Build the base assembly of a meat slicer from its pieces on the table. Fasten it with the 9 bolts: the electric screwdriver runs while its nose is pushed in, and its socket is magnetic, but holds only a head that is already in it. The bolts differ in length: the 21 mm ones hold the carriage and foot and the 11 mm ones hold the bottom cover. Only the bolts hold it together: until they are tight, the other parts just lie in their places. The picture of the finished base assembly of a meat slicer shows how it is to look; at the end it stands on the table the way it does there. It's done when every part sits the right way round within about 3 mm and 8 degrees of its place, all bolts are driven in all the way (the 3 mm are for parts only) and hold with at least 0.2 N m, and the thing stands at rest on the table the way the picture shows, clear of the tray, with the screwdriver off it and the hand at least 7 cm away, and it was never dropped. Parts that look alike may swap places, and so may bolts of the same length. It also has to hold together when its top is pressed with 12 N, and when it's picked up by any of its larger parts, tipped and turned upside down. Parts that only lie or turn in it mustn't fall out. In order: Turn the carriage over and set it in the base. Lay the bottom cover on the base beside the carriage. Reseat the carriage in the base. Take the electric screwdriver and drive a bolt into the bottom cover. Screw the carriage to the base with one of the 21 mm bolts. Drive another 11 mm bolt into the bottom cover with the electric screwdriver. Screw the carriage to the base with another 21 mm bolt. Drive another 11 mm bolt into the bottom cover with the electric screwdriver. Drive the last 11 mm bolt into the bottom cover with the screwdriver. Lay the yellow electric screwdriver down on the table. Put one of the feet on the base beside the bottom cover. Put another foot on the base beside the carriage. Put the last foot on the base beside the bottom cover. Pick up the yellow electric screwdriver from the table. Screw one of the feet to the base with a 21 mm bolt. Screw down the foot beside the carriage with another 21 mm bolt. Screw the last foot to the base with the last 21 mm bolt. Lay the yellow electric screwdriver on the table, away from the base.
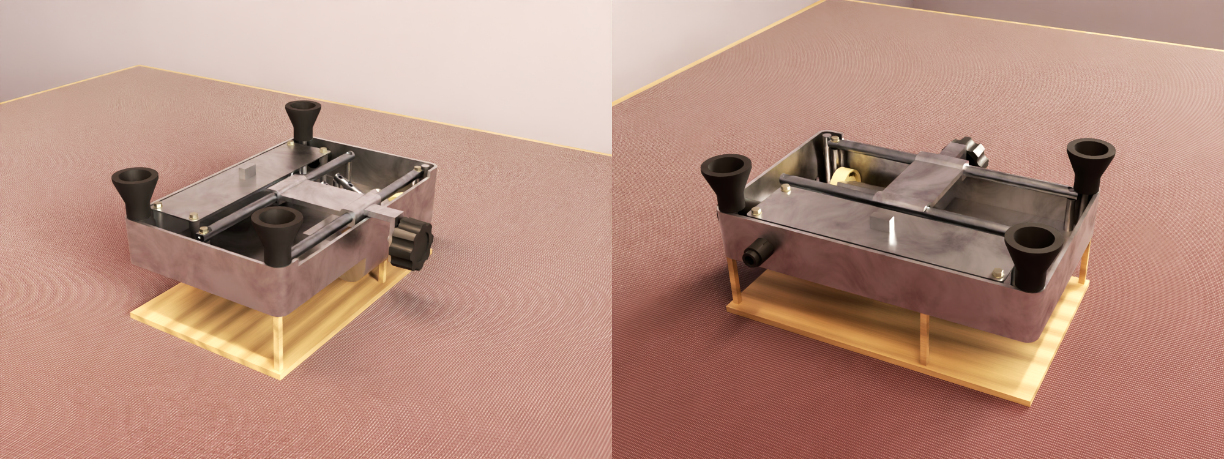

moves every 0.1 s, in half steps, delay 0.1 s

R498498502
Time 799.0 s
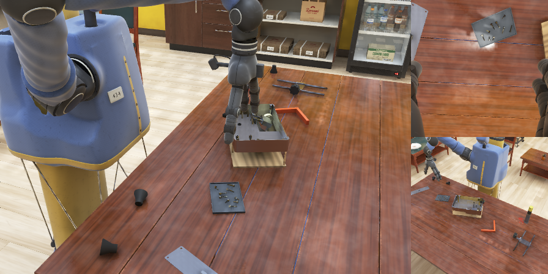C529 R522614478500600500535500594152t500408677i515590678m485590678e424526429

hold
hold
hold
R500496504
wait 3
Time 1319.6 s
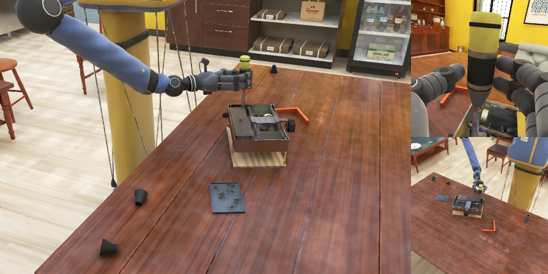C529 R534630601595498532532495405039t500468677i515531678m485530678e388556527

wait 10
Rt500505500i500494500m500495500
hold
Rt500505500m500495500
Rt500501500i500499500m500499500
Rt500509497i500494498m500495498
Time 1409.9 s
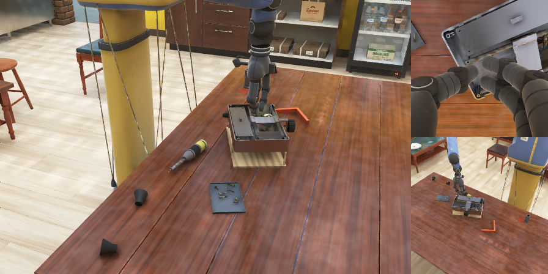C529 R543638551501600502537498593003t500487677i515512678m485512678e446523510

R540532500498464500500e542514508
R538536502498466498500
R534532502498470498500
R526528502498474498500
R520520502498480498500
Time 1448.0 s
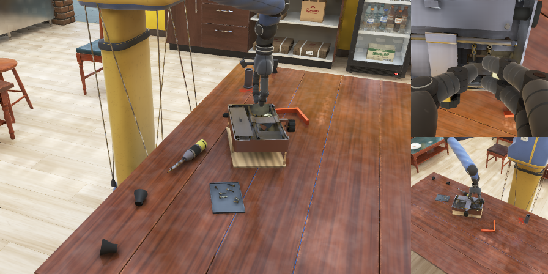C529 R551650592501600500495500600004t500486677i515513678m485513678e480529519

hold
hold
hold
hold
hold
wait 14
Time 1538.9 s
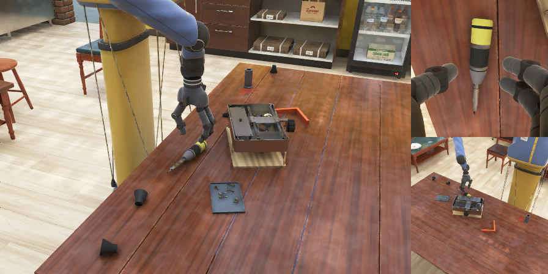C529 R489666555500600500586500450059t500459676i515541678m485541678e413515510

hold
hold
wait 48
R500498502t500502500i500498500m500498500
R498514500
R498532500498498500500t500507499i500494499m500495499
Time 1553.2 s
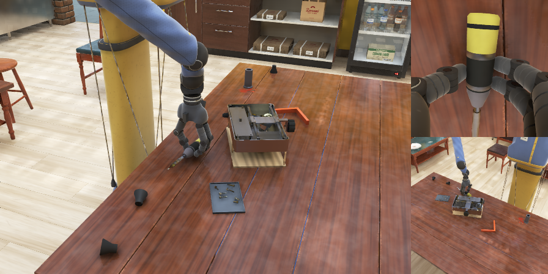C529 R489679554500600500586500449031t500473677i515526678m485526678e419521510

R488436514514514490500
R484448518516520486500
R478454520520524482500
R476452520522524482500
R478452518522524482500
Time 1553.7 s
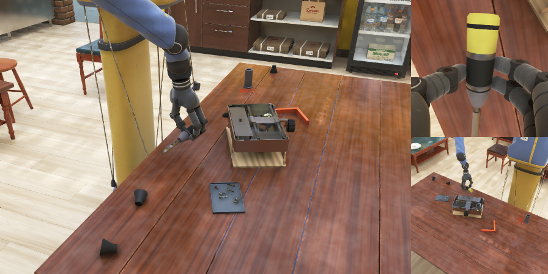C529 R485664559513598513576498435031t500473677i515526678m485526678e400510512

R480454518522524482500e412460527
R482456516522524482500
R482456518522524480500
R488456516522524480500
R492460516524522482500e442474526
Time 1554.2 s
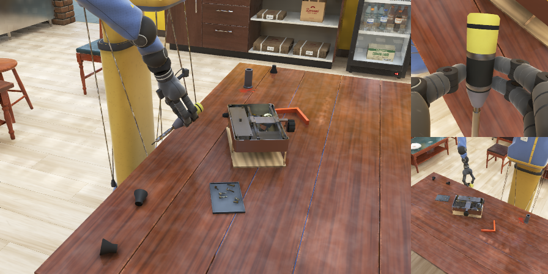C529 R481653563533591526559501419031t500473677i515526678m485526678e378499519

R496460516526520482500
R496456516526522482500
R494458514524522482500
R498458512524520480500
R504458508524520480500
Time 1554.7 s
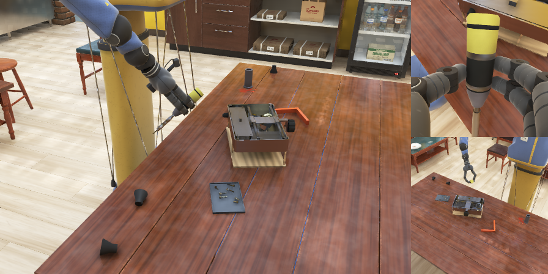C529 R481642567553577536543512411031t500473677i515526678m485526678e365493525

R510458506524520478500e472496516
R516458506524518478500
R522458504522518476500
R528460502520518476500
R538456498518518472500
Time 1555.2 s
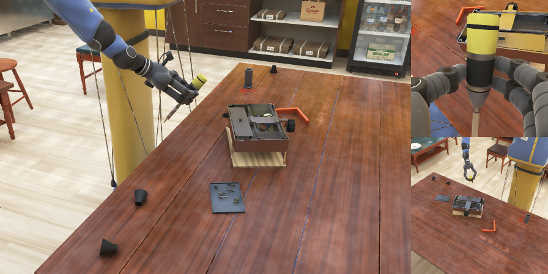C529 R486631568573556539531524408031t500473677i515526678m485526678e359491529

R550456494516518470500e534520480
R562460485512518470500e562522463
R574464481506518470500
R584468477500516470500
R588476475494516470500
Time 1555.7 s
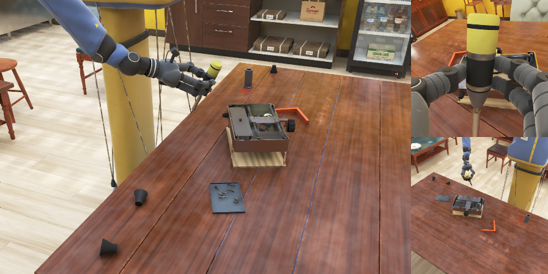C529 R503620563590531531523526406031t500473677i515526678m485526678e368496523

R590478471490518470500e594560461
R592482469486518472500
R594484471484518474500
R592486471482518476500
R584492473482516478500
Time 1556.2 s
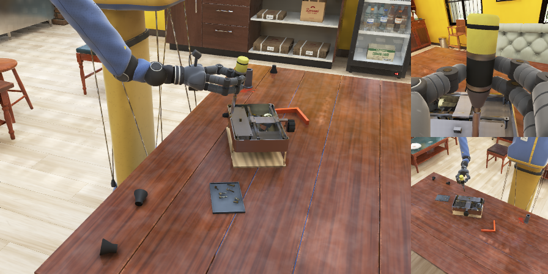C529 R528615554598510515514511402030t500473677i515526678m485526678e392511514

R568500473484514482500
R546514476488510488500e556554498
R524524480494506494500
R508526484498504498500e512536504
R502516490
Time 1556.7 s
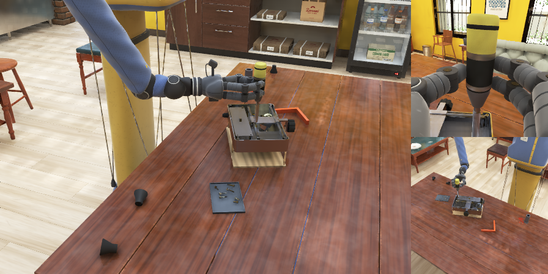C529 R541618547600500507507500400030t500473677i515526678m485526678e410523511

R498508498
hold
hold
hold
hold
hold
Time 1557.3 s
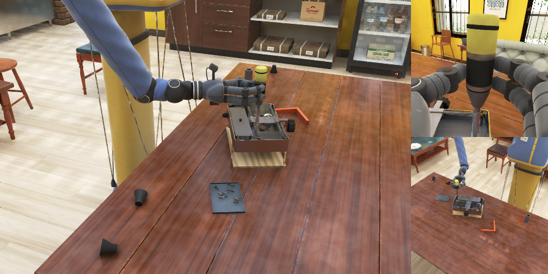C529 R541620546600500506506500400030t500473677i515526678m485526678e410526512

hold
hold
hold
hold
hold
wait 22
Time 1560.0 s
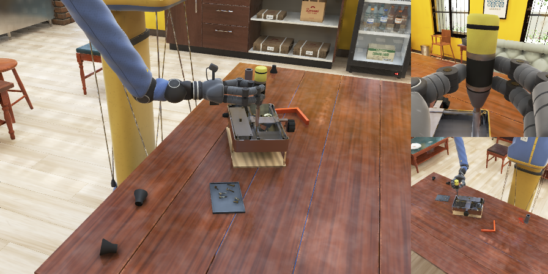C529 R541620546600500506506500400030t500473677i515526678m485526678e410526512

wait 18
R502498500
R508504490
R510510486500500498500
R508512490e508520504
R502510500
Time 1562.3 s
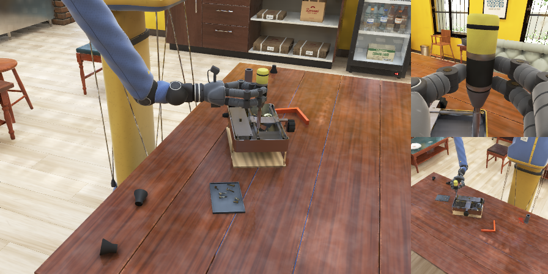C529 R543622543600499506506500400030t500473677i515526678m485526678e412527512

R498504502
hold
hold
hold
hold
hold
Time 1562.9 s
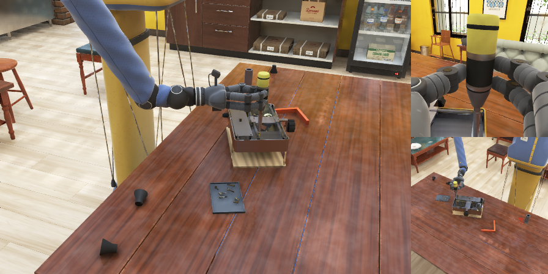C529 R543624543600499506506500400030t500473677i515526678m485526678e412529512

hold
R498496504
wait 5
R496494502
R496494500
hold
hold
hold
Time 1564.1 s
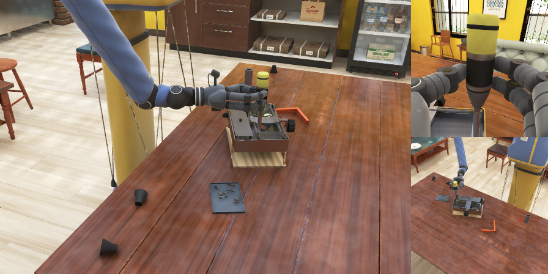C529 R543624543600499506506500400030t500473677i515526678m485526678e412529512

hold
hold
hold
hold
hold
hold
hold
hold
hold
hold
hold
hold
R498496504
hold
hold
R498496502
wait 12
Rm500483495
R498500504
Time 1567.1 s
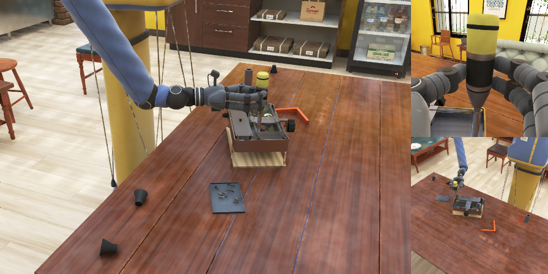C529 R543624543600499506506500400030t500473677i515526678m485526678e412529512

R498506504
R498510502e498518500
R500512502
R500512502e496520500
R500508502
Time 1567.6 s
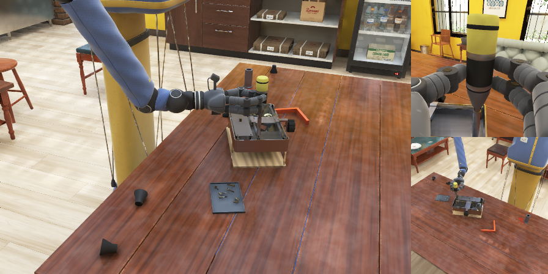C529 R543627543600499506506500400030t500473677i515526678m485526678e412532512

R498508504i500483494
R498494502
hold
hold
hold
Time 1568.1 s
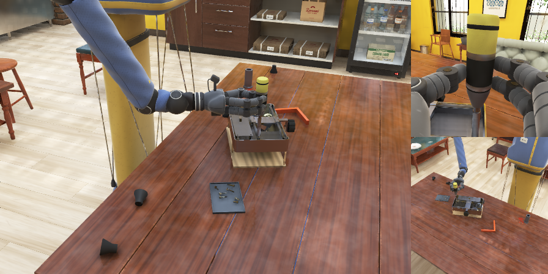C529 R543628543600499506506500400030t500473677i515526678m485526678e412533512

hold
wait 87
R500502504
R500506504
R498506502
hold
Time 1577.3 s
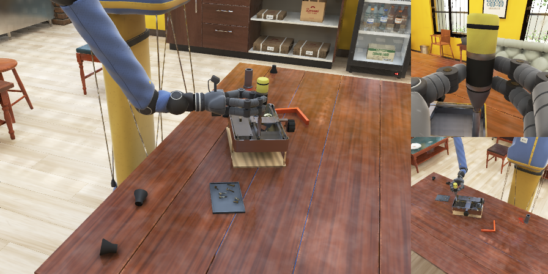C529 R543629543600499506506500400030t500473677i515526678m485526678e412534512

R498502502
hold
Rm500483494
hold
hold
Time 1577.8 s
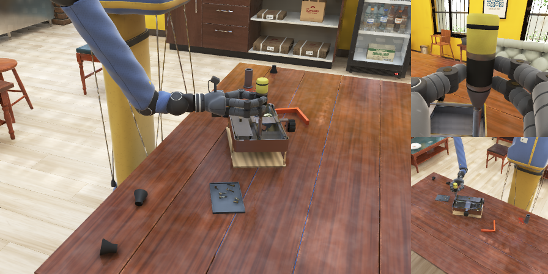C529 R543629543600499506506500400031t500473677i515526677m485527678e412534512

hold
hold
hold
hold
hold
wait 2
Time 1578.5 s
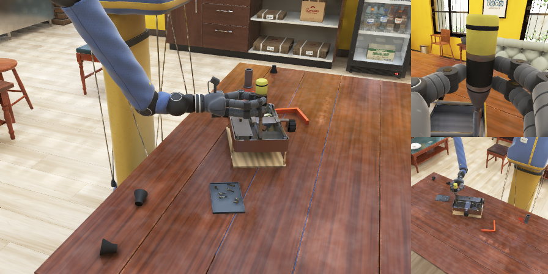C529 R543630542600499506506500400030t500473677i515526677m485526678e413535513

hold
hold
hold
hold
Rm500482494
hold
Ri500484495
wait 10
R498498504
R498500504
R498502502
R498504502
hold
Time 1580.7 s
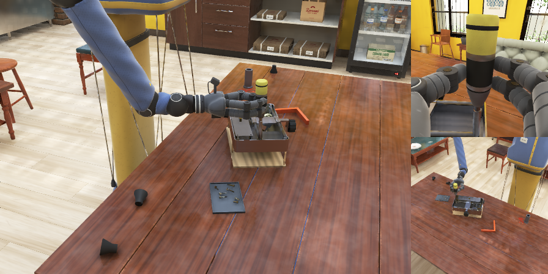C529 R543630542600499506506499400030t500473677i515526677m485526678e413535513

R498504504
hold
hold
hold
R498502504
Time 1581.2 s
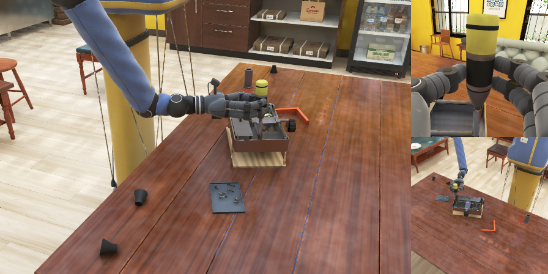C529 R543631542600499506506499400030t500473677i515526677m485526678e414536513

R498504504
hold
hold
hold
hold
